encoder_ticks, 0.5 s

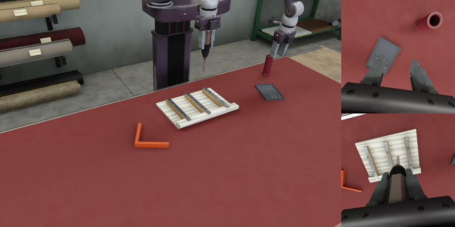R joints -5 36 -7 121 0 29 5, 427 -155 1050, 0 1 -100, 1 100 1, 33. L joints 9 52 8 93 -1 35 -7, 462 253 941, -14 -1 -99, -1 100 0, 52. Torso joints 818. Base. Camera 1409 -864 1543, -71 39 -58, 48 88 1
1990,2455,1971,3427,2053,2383,2108,33,2146,2643,2134,3101,2031,2452,1968,52,818,0,0,2048

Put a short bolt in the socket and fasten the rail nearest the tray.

1990,2453,1970,3428,2053,2385,2107,0,2135,2665,2140,3085,2030,2430,1857,9,818,0,0,2048
